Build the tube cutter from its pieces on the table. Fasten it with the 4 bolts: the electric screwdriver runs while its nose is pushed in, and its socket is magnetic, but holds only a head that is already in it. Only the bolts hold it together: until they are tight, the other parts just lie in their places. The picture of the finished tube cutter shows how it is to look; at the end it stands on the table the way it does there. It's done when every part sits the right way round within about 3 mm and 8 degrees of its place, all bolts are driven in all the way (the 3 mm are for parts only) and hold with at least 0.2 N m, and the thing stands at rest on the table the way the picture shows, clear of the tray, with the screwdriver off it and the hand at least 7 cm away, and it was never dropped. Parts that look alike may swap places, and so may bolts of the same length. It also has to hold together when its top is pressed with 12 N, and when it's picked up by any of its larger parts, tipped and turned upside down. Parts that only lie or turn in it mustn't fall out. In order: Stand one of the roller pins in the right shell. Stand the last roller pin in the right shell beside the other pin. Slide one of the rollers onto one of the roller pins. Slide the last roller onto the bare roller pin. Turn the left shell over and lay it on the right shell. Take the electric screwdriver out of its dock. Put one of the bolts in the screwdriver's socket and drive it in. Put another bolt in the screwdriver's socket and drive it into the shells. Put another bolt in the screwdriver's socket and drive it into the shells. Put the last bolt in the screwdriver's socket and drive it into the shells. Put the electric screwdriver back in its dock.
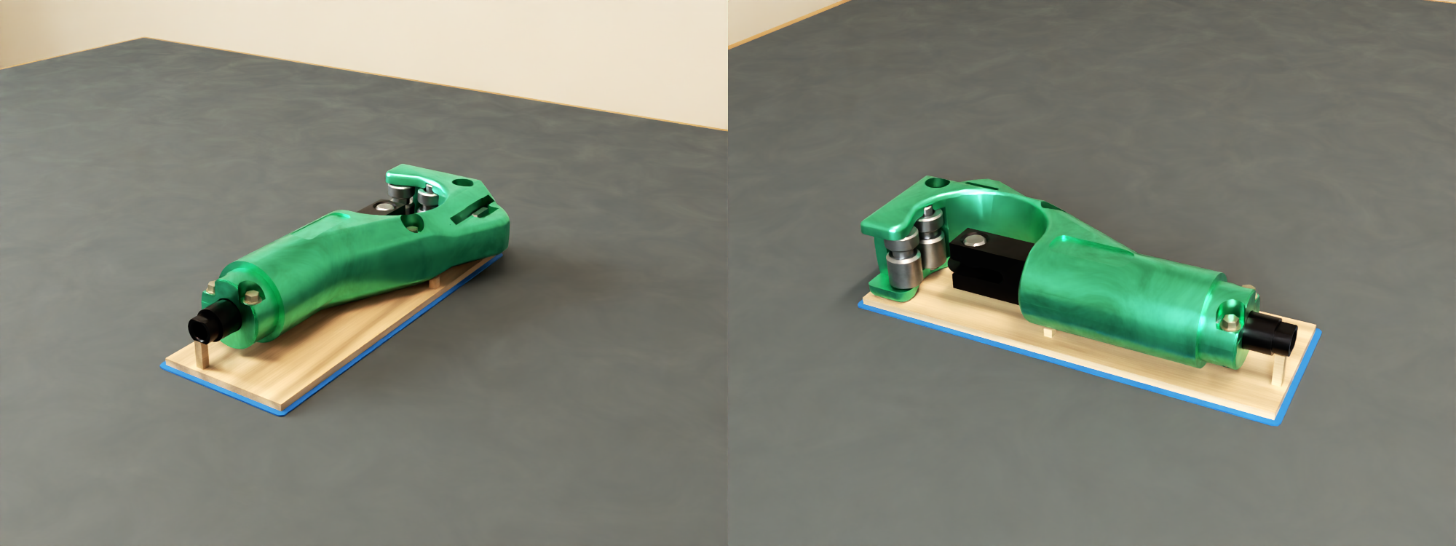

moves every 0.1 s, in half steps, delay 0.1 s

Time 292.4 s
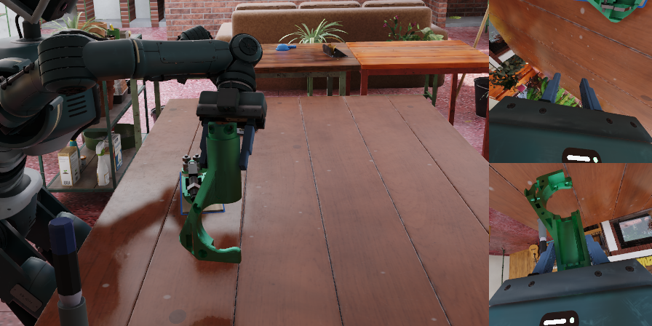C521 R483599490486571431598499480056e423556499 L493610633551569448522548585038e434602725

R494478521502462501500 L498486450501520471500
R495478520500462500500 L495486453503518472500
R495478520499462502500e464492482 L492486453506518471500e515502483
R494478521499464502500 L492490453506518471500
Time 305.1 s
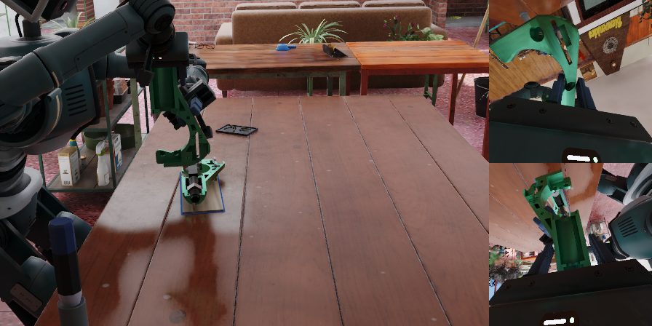C521 R457577553496571570400499495068e396567481 L466594551505499400580441505024e458598681

R501496480
R502492465500502500505
R503492450 L499500502500498500500
R501494436500500500500 L498504508504498500500
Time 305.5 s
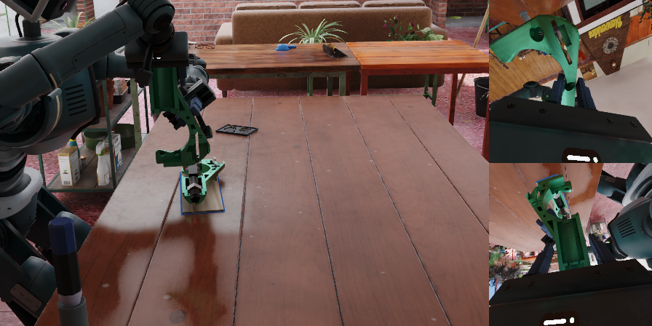C521 R457576549496571570400499496069e395568481 L466594551505499400580441505024e458598681

R505500424500498500497 L497512519510494503500
R508508417e488508496 L498520530518490505500
R512516419 L498530539524488505500
R514520424 L495534545529486504500
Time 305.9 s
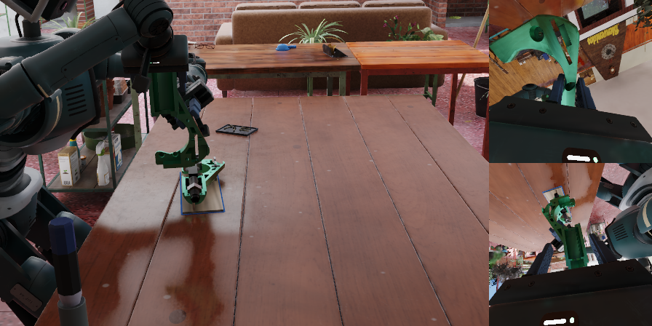C521 R458576533496571570400499495070e393571480 L466596554510507401581441504024e458598684

R512520437 L494538546533486506500
R508514457 L496540547535488506500
R505508478 L497538550533490506500
L494536551534490504500
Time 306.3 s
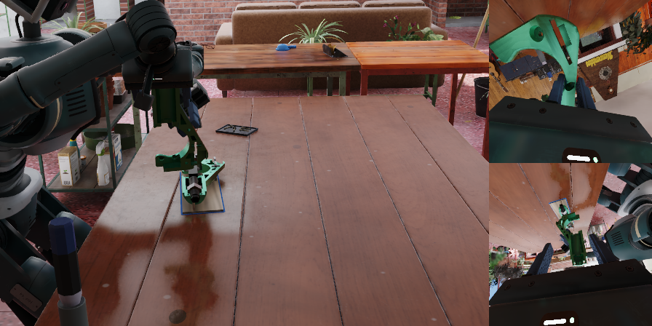C521 R460580520496571571400499495070e393572479 L465604564518530407583444498024e457589691

R501500498 L494534551536492505500
L493534553538494506500e487428512
L495534554535494506500
L493530553535496506500
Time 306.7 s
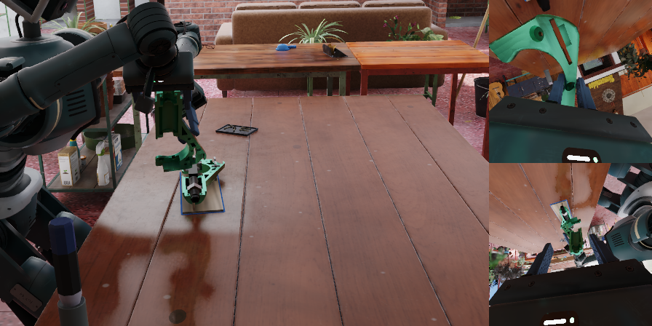C521 R461581519496571570400499495070e393572479 L464612574522554419585448489024e455576694

L492530552537498507500
L492530552537500507500e487454498
L490530551537500507500
L489528553537502507500
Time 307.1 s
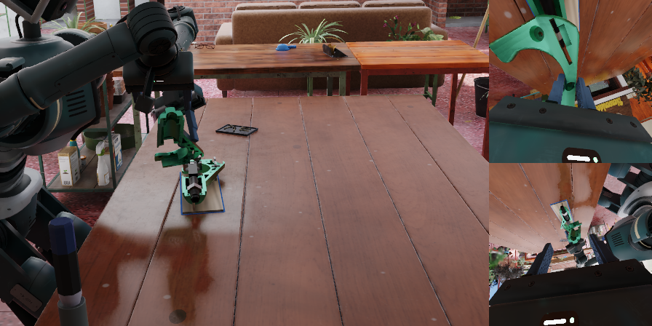C521 R461580519496571570400499495070e393572479 L462619585521574436587456478024e452566695

L487526552536504509500
L489526553534504508500
L491526554534504508500
L493528553536506509500
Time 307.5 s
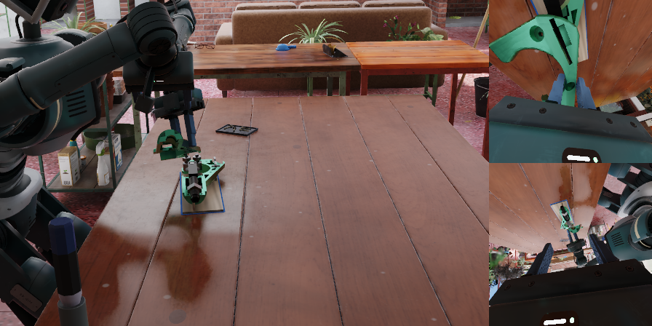C521 R461580519496571570400499495070e393573479 L460626596515589458589469466024e451561694

L494528551535508511500e501490485
L493528550535508511500
L489524548532508512500
L491522545529508510500
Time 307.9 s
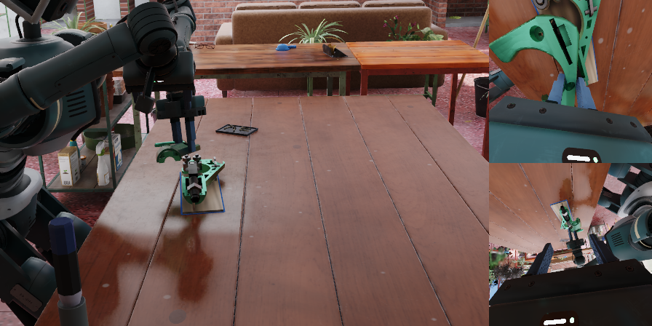C521 R461580519496571570400499495070e393573479 L459632607507598481588485456024e451559691

L493516537523508507500
L495508524518506505500
L497502514
L500500504504500502500
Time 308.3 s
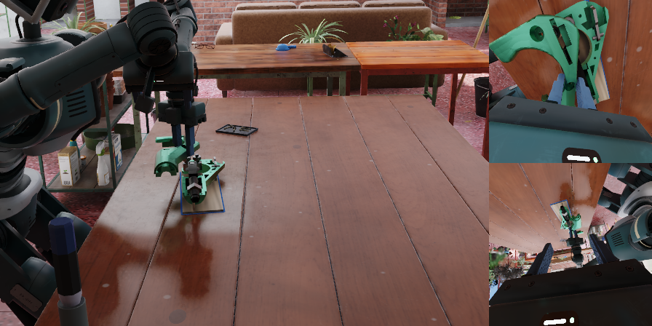C521 R461580519496571570400499495070e393573479 L457636615501600499586498449024e452560688

L499498502
hold
hold
hold
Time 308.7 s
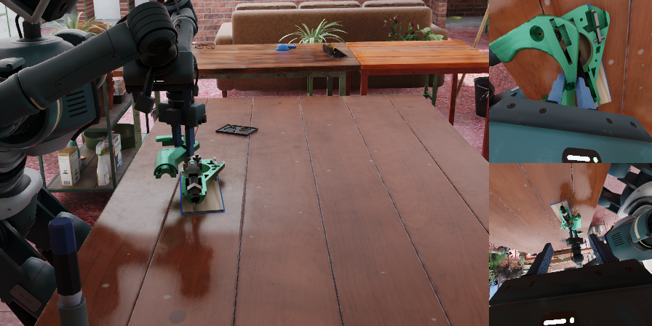C521 R461580519496571570400499495070e393573479 L457637616501600501586500449024e452560688

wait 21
L504498500
L513498500
L528500503
L545502505e502506501
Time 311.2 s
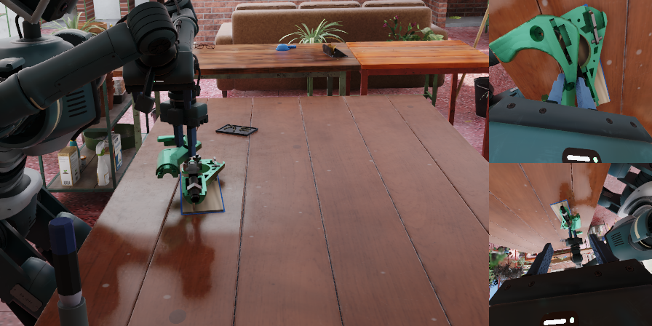C521 R461580519496571570400499495070e393573479 L459637616501600500586499449024e452560688

L554504505
L555506503
L544510502
L530516499
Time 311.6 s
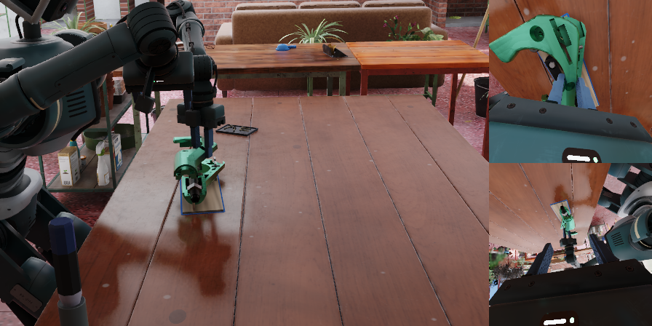C521 R461580519496571570400499495070e393573479 L470638616501600500586500449024e453562688

L513520497
L504518500
L502514501
L500508500
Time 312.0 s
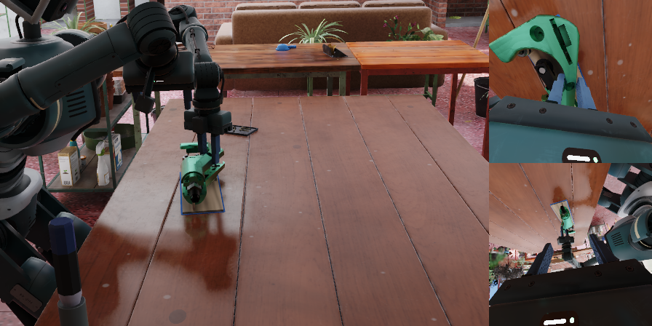C521 R461580519496571570400499495070e393573479 L472643616501600501586499449024e455566687

L500504500
L501500503
L500500504e499494502
L497498501
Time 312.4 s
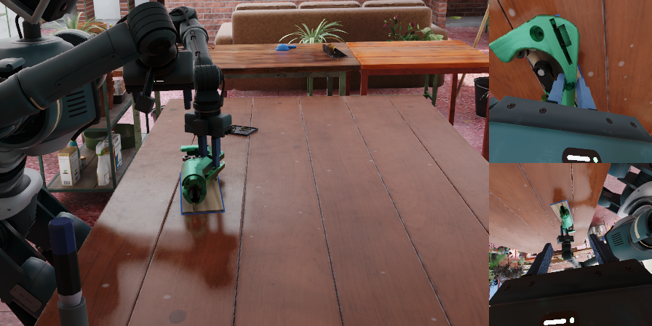C521 R461580519496571570400499495070e393573479 L473644617501600500586499449024e455567687

L497498496
L500500496
L502500496
L504500500
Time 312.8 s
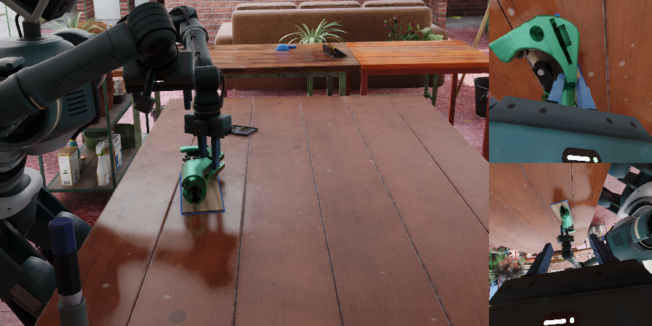C521 R461580519496571570400499495070e393572479 L472645616501600501586499449024e455566686

L503498504
L499498506
L496500504
L495500502
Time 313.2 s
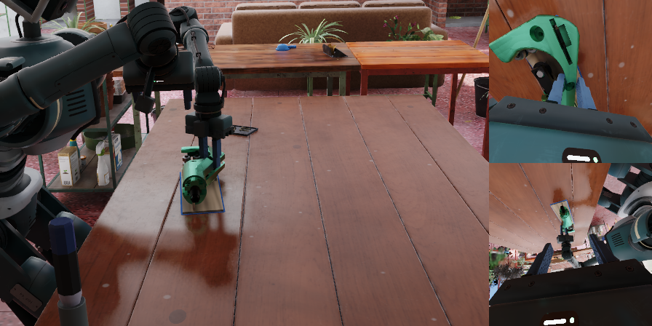C521 R461580519496571570400499495070e393572479 L473645617501600500586499449024e455566687

L496500496
L499500493
L503500495
L504498500
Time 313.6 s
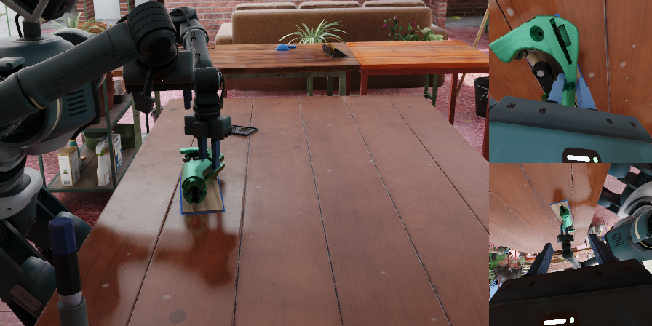C521 R461580519496571570400499495070e393572479 L472645616501600501586500449024e455567686

L502498501
L499498502
L496500503
L496500500
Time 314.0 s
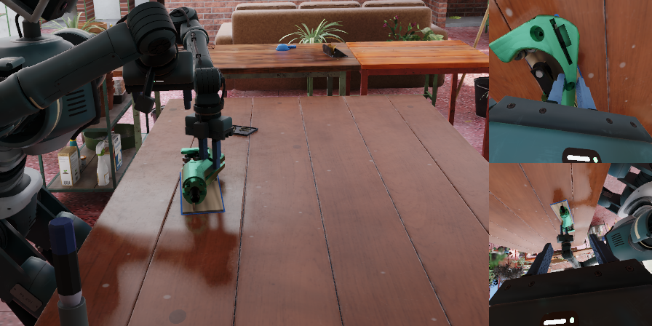C521 R461580519496571570400499495070e393572479 L473646617501600500586499449024e455567686

L496500496
L498500495
L500500496499500502500
L503502499
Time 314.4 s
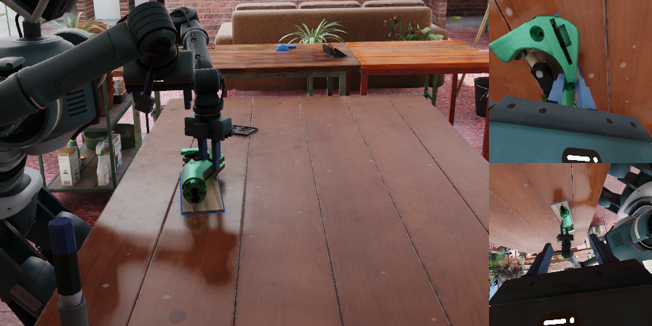C521 R461580519496571570400499495070e393572479 L472646617501600501586499449024e455567686

L502502501
L501502503
L496500503
L496498500
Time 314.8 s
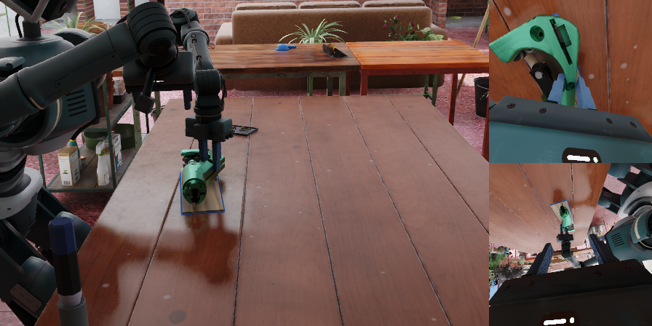C521 R461580519496571570400499495070e393572479 L473647617501600500586499449024e455568686

L496498498
L498498495
L500500496
L503500499
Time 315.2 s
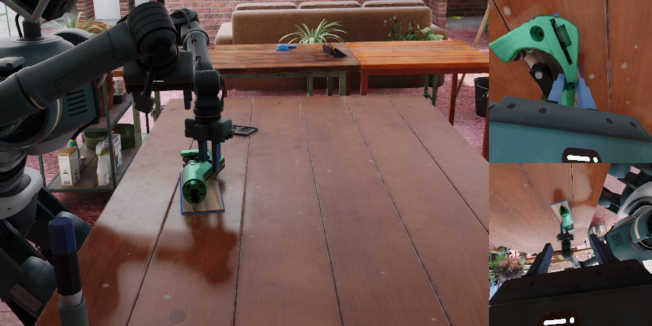C521 R461580519496571570400499495070e393572479 L473647617501600500586499449024e456568686

hold
L500498500
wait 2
L498496499
hold
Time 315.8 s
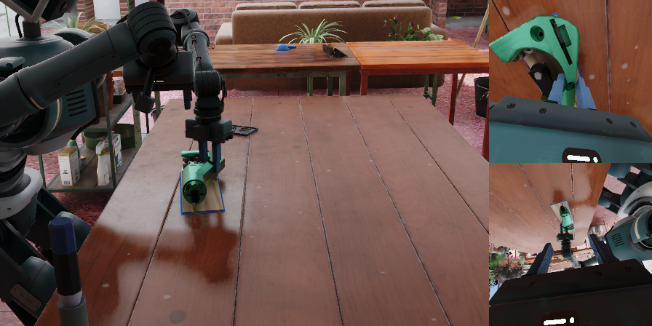C521 R461580519496571570400499495070e393572479 L473648617501600500586499449024e456568686

hold
hold
L501498498
L501500498
hold
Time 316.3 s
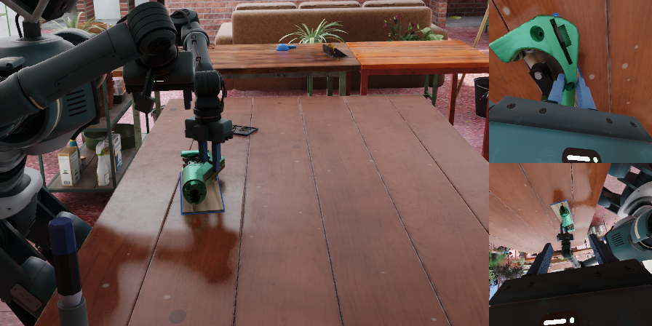C521 R461580519496571570400499495070e393572479 L473648617501600500586499449024e456568686

L498502499
hold
L500500500499500502505
hold
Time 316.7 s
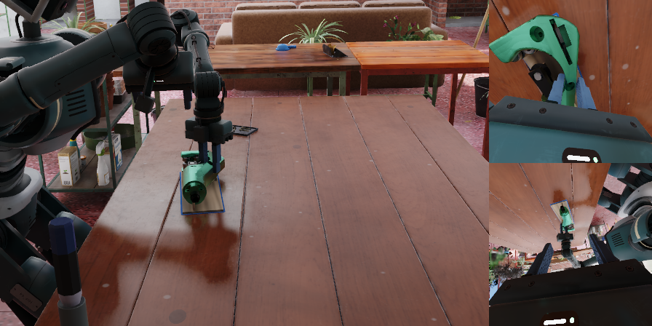C521 R461580519496571570400499495070e393572479 L473648617501600501586500449024e456568686

L501498498500500500514
L499498497498500499508
hold
hold
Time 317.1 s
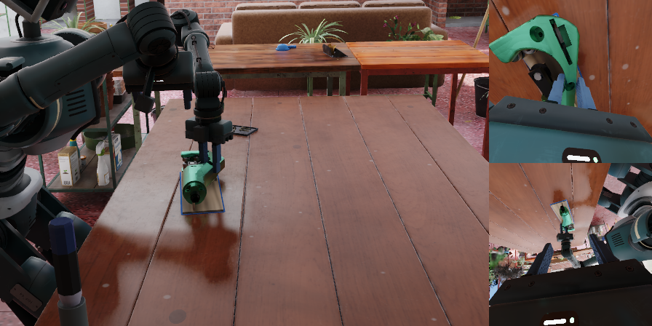C521 R461580519496571570400499495070e393572479 L473648616501600500586499449026e456569686

hold
L501502503
hold
L499500502
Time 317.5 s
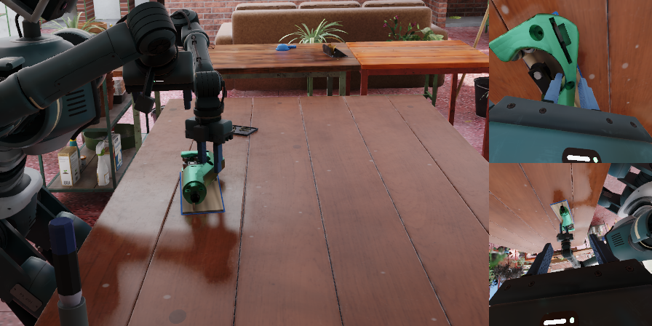C521 R461580519496571570400499495070e393572479 L473648616501600500586499449032e456569686

L499494502
L500482500
L500468500500500500505e494478499
L501450498
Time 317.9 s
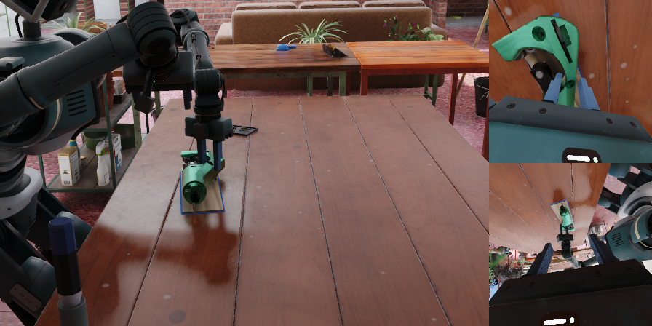C521 R461580519496571570400499495070e393572479 L473646616501600500586499449032e455568687

L500438500
L500436500502500501497
L500446500
L500470500
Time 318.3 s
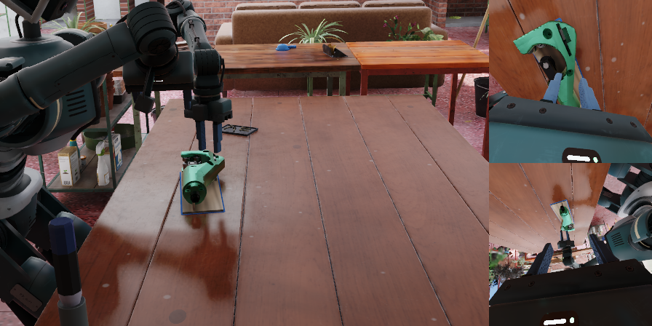C521 R461580519496571570400499495070e393572479 L473633616501600500586500450034e453562688

hold
hold
hold
hold
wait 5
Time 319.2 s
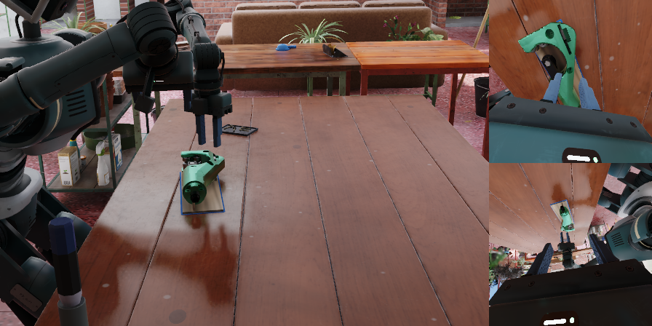C521 R461580519496571570400499495070e393572479 L473631616500600501586500449034e453561688

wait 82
B498500500
B489500500
B474500500
B461500500
B456500500
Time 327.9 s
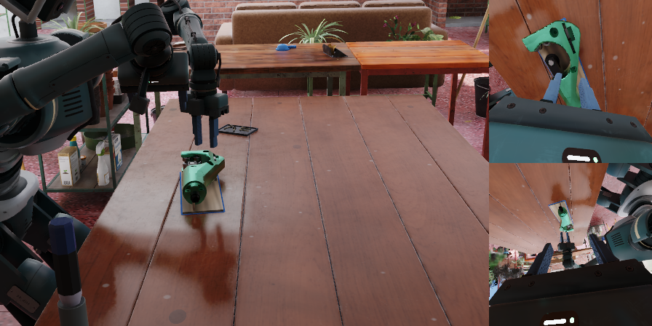C521 R457581519496571570400499495070e388572480 L469631617500600501586500449034e448561688

B463500500
B478500500
hold
hold
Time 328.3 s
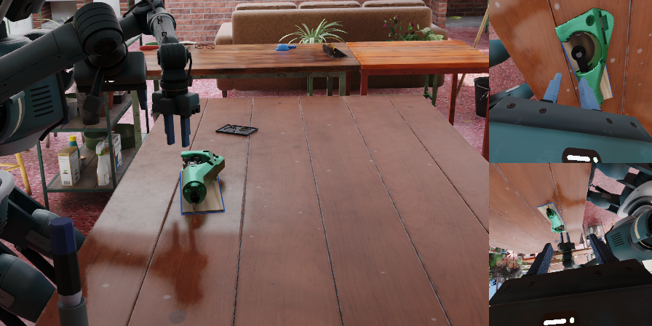C521 R440580520496571570400499495070e373572480 L453631617501600501586500449034e433561689

hold
hold
hold
hold
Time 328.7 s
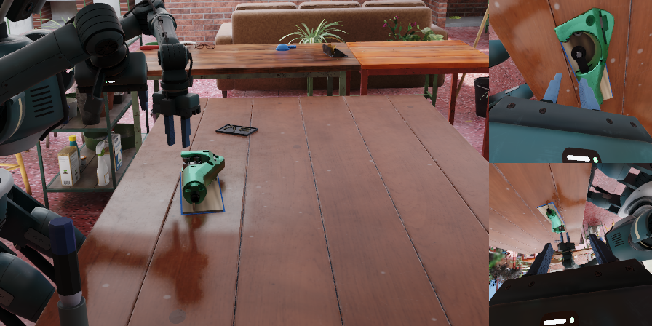C521 R441580520496571570400499495070e374572480 L453631617501600501586500449034e434561689

hold
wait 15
R499500497498500499497 L500500504
R498502490496500498500 L499498511
R497504479494500495493 L499494524
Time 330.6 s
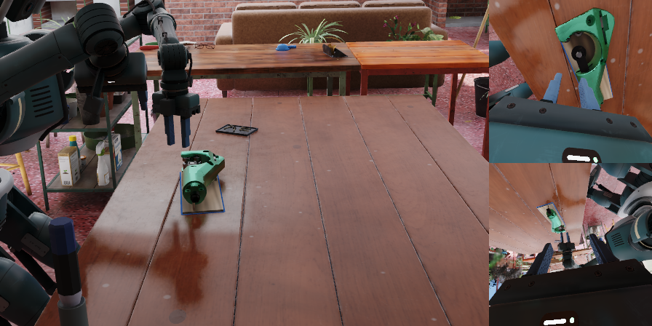C521 R441580520496571570400499495068e374572480 L453631617500600501586500449034e433561689

R496508464490500493500 L498492539
R495512448485500490492 L498490557
R493516429478502486500 L494488573
R491520415474502485496 L490486587e461494577
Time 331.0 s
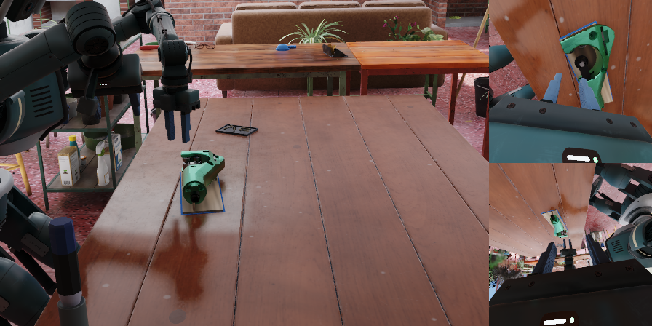C521 R441582512500576565400504495052e372574480 L453630625501600500586500449034e431561696

R492522406471500486500 L490482596
R491522403468500488500 L492480599
R490518401467500490500e487498498 L497480599
R489516398467498494500e487486500 L498482597
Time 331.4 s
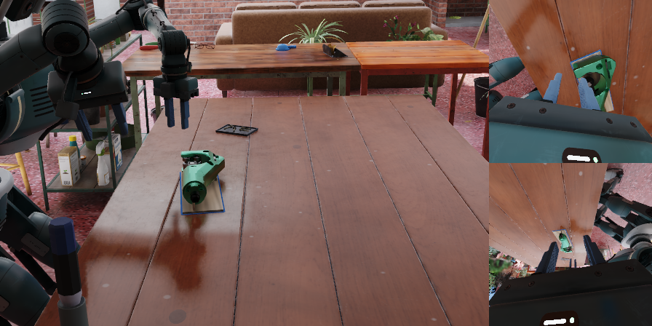C521 R439586494509587549401513494048e369576479 L451626644501600500586499449034e421561713

R488518395466498496500e490480502 L494482596
R488522395466498501500 L491484597
R484522398467498503500 L492484599e433522558
R484520400469496509500 L494480600
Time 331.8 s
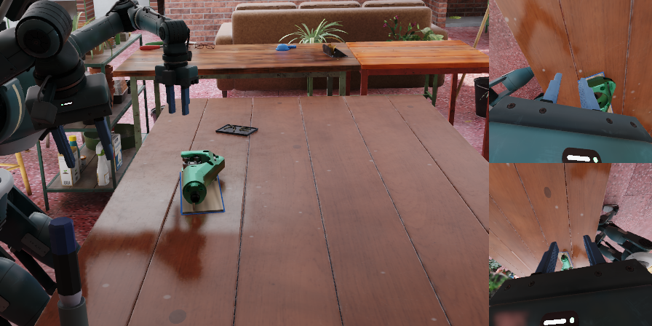C521 R436590472511595528402514490048e366573479 L450622665500600500586500449034e409564728

R484518400470496510500 L491480601
R485514410474496511500 L491482598
R488512427479498510500 L492484595
R490510444483498507500 L495486585
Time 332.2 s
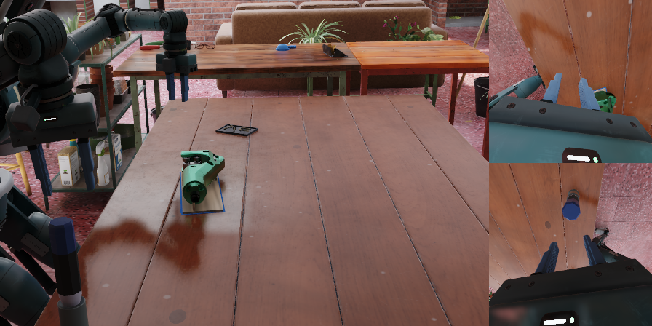C521 R433594452504600509401506485048e369571480 L448618686500600500586500449034e394570738

R495506462488498505500 L496486570
R498504477493498505500 L496490552
R499502488 L496492534
L496496521
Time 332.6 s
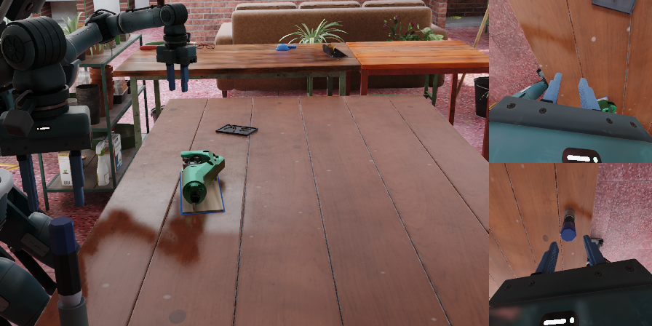C521 R431595443500600501401500483048e371569480 L447616701501600500586500449034e386575742

hold
L501500503
hold
hold
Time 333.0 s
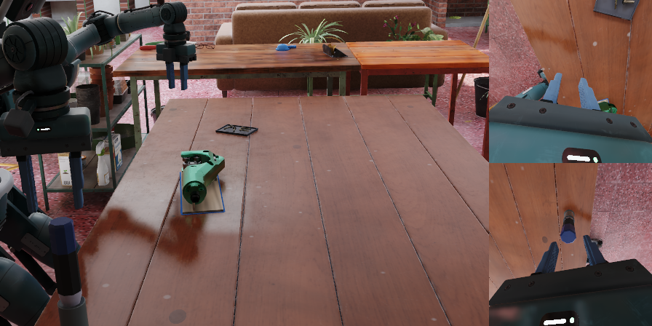C521 R431595443499600500401499483048e372569481 L447615703500600501586500449034e385576743

hold
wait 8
R501504498498502499500
R502508496
R505518494501504498500
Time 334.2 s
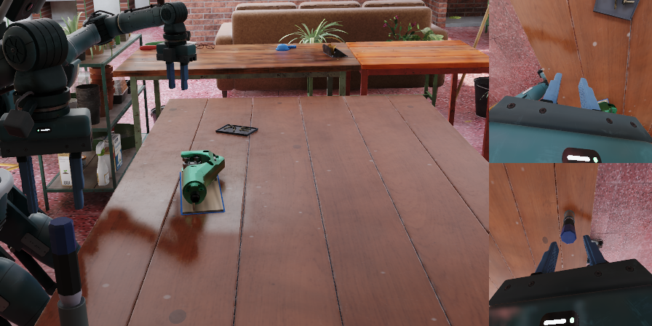C521 R431596443499600499401499484048e372569480 L447615703500600501586500449034e385576743

R507532495501506498500
R504546496500506500500
R502556496
R501558498
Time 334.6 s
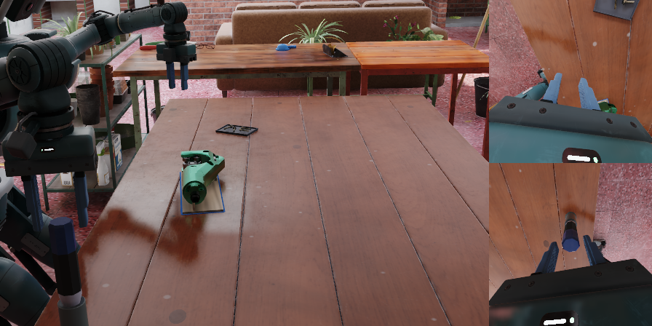C521 R432603442500600500401500487048e371572480 L447615703500600501586500449034e385576743

R500560500
R500552500
R498542499
R501528498
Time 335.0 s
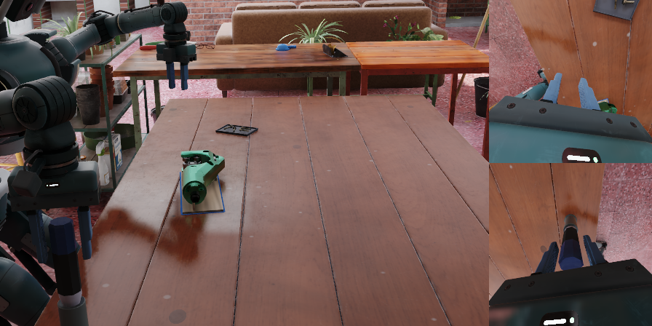C521 R433615441500600499401500487048e368577478 L447615703500600501586500449034e385576743

R500516500
R500508500
hold
hold
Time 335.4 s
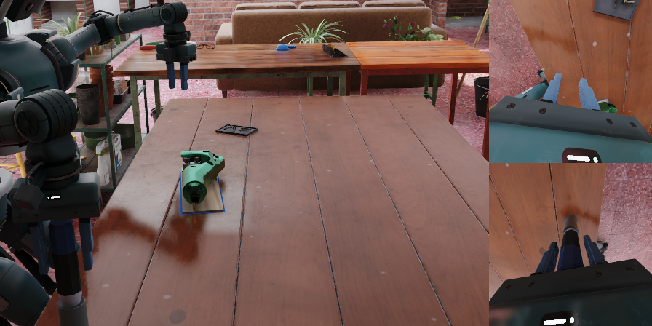C521 R432618441500600500401500487048e367579478 L447615703500600501586500449034e385576743

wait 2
R500500500500500500460
R500500500500500500460
R500500500500500500460
R500500500500500500460
hold
